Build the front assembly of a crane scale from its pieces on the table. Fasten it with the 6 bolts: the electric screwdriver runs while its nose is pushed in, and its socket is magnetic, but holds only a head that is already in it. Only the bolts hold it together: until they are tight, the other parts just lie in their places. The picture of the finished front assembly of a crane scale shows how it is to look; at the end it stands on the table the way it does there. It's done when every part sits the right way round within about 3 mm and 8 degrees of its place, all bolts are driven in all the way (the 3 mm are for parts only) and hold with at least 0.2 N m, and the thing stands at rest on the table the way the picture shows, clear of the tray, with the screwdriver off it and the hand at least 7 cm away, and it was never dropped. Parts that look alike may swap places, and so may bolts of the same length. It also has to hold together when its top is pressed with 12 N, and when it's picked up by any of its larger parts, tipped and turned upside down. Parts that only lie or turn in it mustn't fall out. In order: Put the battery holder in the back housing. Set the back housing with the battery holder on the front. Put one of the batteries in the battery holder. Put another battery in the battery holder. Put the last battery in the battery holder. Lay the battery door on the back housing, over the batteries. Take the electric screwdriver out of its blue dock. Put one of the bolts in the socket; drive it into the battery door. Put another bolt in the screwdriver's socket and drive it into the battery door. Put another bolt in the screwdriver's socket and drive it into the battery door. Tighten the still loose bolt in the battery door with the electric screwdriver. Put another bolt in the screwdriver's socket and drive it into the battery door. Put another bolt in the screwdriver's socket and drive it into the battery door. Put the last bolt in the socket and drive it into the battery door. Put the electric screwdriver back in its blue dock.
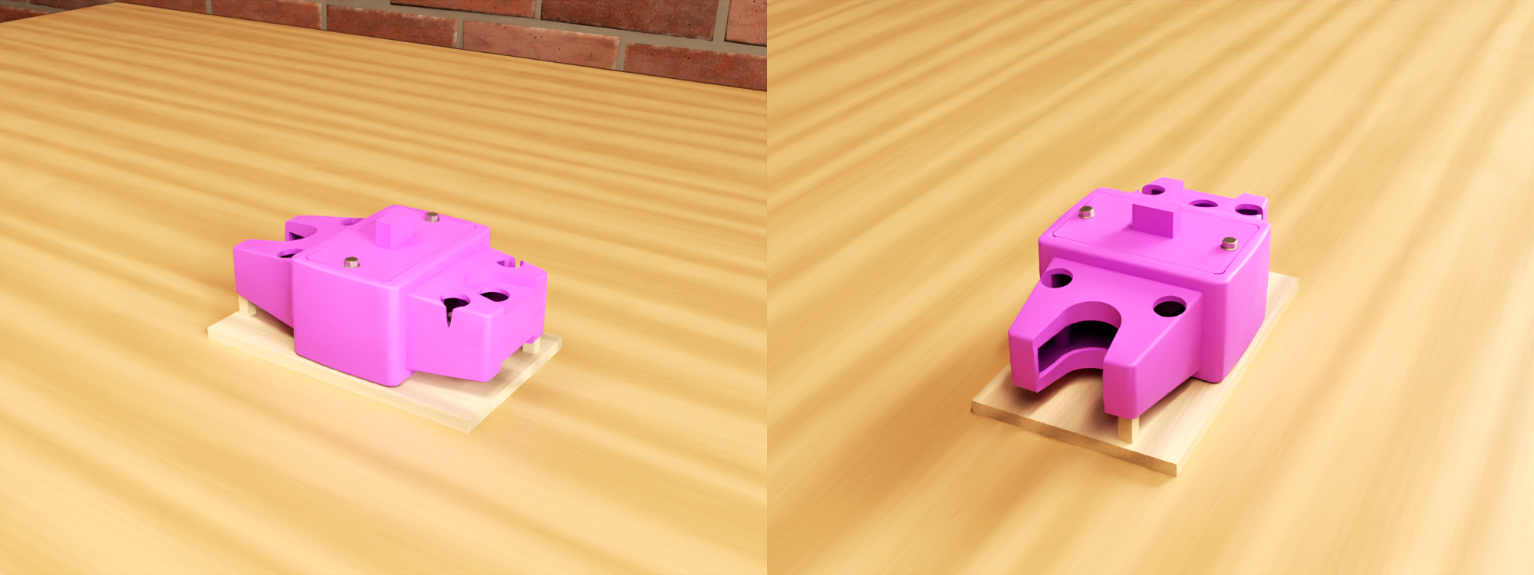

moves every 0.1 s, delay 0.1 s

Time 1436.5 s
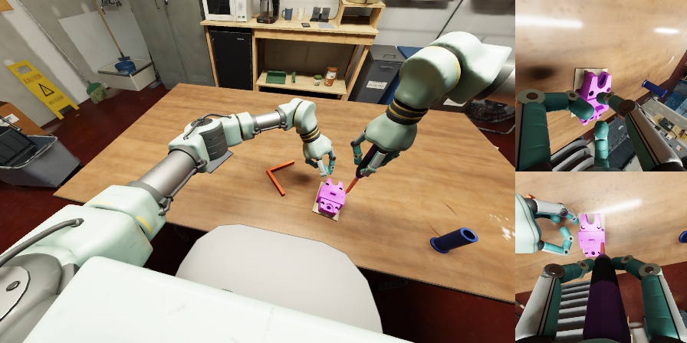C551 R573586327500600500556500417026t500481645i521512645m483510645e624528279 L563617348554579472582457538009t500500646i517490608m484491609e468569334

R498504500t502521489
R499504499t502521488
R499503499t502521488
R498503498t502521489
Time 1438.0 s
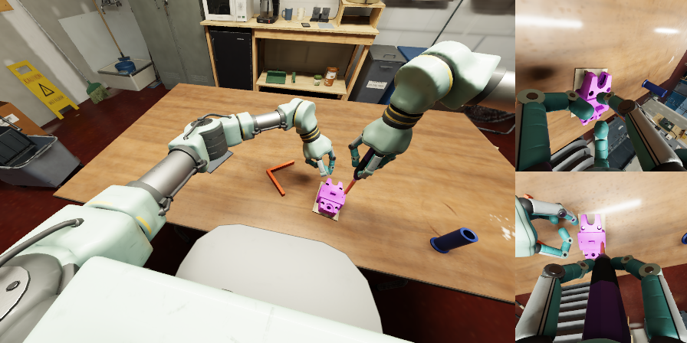C551 R572588328500600500556500417026t500481645i521512645m483510645e624529279 L563617348554579472582457538009t500500646i517490608m484491609e468569334

R499502498t502521489
R499503498t502521489
R499503498t502521488
R498502499t502521488
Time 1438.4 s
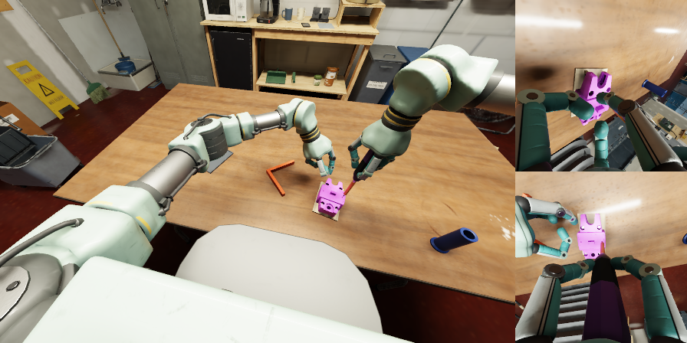C551 R572589327500600500556500417026t500481645i521512645m483510645e624530279 L563617348554579472582457538009t500500646i517490608m484491609e468569334

R498502499t502521489
R498501500t502521489
R499502499t502521489
R499497499t502521488
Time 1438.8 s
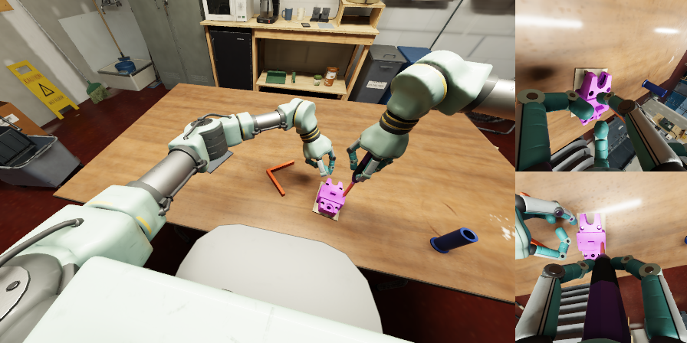C551 R572591327500600500556500417026t500481645i521512645m483510645e624531280 L563617348554579472582457538009t500500646i517490608m484491609e468569334

Rt502521488
Rt502521489
Rt502521489
Rt502521489
Rt502521489
Rt502521489
Rt502521489
